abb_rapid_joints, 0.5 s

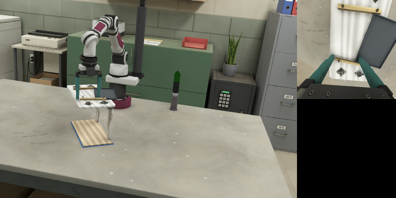R joints 0 40 66 -25 87 -60, 495 1 206, 0 0 -100, -57 82 0, 80. Camera 1778 473 669, -94 -15 -32, -19 98 9
MoveAbsJ [-0.1,40.4,66.0,-25.2,87.4,-60.4], vmax, fine, tool0;
g_MoveTo 80.0;

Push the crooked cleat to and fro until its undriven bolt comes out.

MoveAbsJ [-0.2,40.0,64.0,-26.5,90.5,-61.8], vmax, fine, tool0;
